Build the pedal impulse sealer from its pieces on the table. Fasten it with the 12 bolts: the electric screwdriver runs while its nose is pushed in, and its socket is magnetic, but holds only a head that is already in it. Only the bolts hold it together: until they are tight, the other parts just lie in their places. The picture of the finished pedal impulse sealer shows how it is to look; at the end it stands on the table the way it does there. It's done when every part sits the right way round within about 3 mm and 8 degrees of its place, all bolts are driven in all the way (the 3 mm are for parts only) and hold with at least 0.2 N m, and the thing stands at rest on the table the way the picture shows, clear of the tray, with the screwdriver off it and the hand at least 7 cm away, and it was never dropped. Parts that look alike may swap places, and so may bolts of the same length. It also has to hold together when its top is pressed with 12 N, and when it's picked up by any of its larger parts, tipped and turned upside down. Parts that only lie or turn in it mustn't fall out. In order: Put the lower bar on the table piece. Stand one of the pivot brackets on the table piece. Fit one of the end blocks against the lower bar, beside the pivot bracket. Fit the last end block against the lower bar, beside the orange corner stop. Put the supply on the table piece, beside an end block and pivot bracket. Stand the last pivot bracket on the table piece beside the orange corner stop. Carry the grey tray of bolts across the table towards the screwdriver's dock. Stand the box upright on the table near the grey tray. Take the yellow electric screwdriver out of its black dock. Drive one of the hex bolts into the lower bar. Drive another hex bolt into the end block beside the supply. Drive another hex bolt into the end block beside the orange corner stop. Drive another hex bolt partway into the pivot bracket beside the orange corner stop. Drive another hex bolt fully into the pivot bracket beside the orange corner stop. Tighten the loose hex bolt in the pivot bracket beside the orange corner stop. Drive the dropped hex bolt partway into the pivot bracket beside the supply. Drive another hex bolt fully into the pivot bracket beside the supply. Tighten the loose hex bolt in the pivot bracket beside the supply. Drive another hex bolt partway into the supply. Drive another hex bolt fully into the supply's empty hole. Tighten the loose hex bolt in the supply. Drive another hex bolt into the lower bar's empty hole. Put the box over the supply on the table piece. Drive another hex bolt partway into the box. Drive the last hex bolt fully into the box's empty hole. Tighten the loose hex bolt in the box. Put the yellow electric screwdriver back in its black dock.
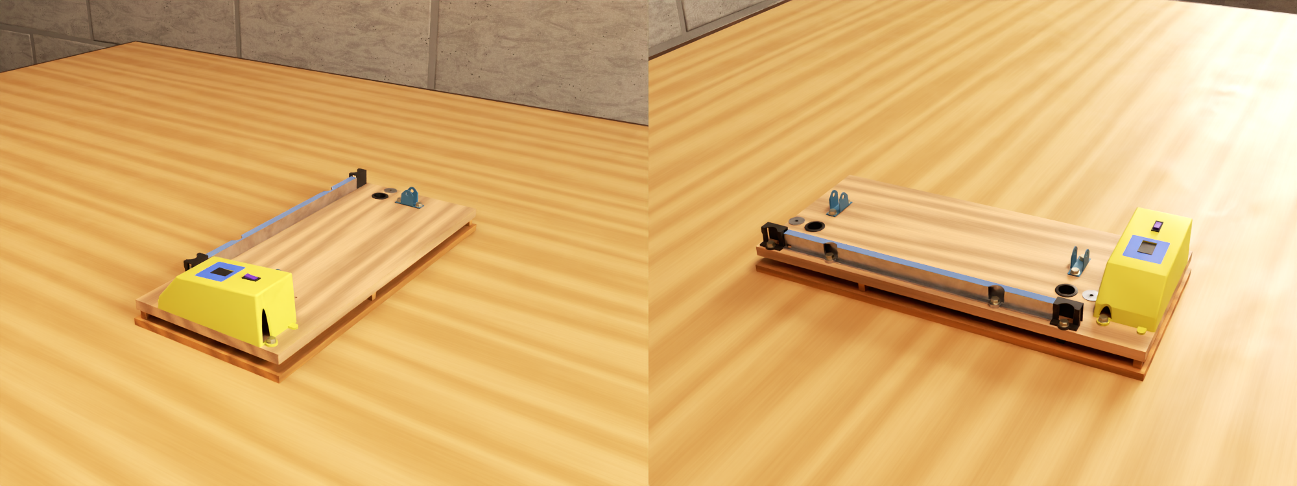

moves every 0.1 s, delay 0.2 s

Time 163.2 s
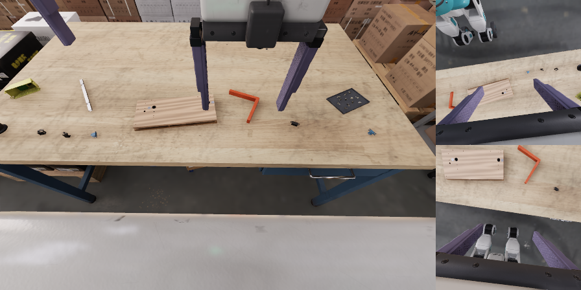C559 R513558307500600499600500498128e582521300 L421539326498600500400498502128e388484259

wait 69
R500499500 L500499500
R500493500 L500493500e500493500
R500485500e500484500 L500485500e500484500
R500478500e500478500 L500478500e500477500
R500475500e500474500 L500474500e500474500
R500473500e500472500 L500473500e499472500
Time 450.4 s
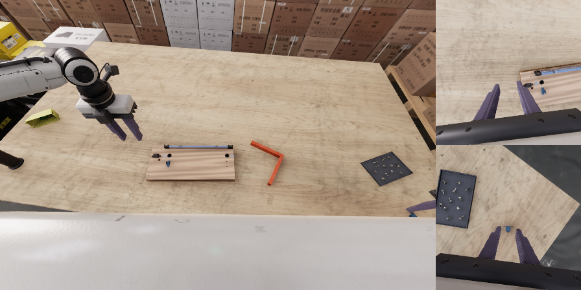C559 R655641270518598507534500406037e636529206 L428622331502600501600498499044e380538276

R500505500
R500503500
hold
hold
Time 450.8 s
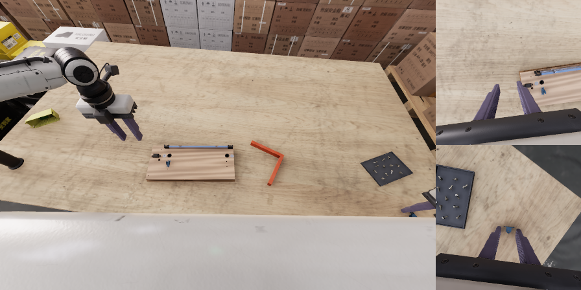C559 R654644269518598507534500406037e637530209 L428622331502600501600498499044e380538276

R500500500500500500497
hold
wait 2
R500500500500500500497
hold
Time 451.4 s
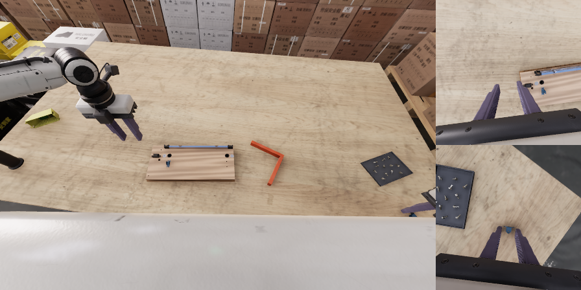C559 R654644270518598507534500406034e637530209 L428622331502600501600498499044e380538276

R500500500500500500497
hold
R500500500500500500497
hold
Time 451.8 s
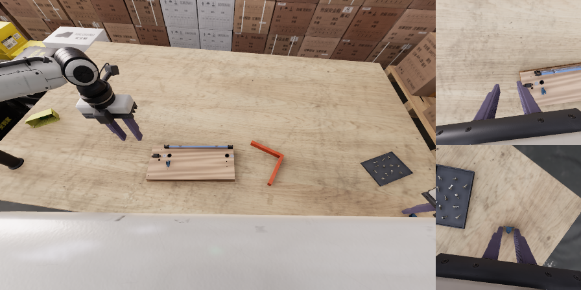C559 R654644270518598507534500406028e637530209 L428622331502600501600498499044e380538276

R500500500500500500497
hold
R500500500500500500497
hold
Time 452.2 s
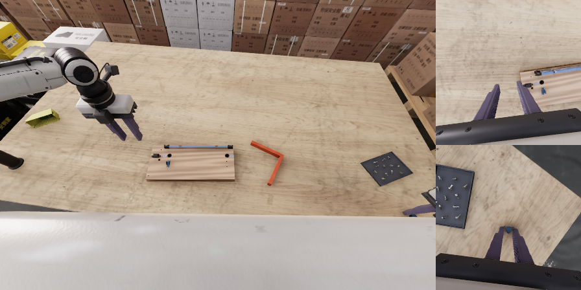C559 R654644270518598507534500406022e637530209 L428622331502600501600498499044e380538276

R500500500500500500497
hold
R500500500500500500497
hold
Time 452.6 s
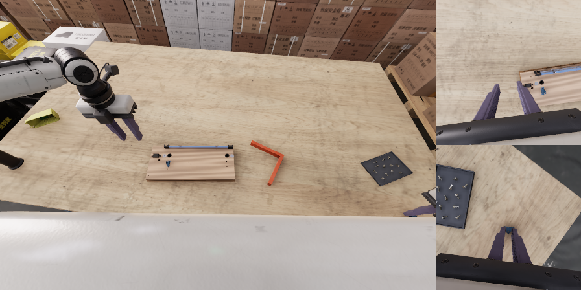C559 R654644270518598507534500406016e637530209 L428622331502600501600498499044e380538276

R500500500500500500497
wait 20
R500497500
R499492500
R493486502499501502500
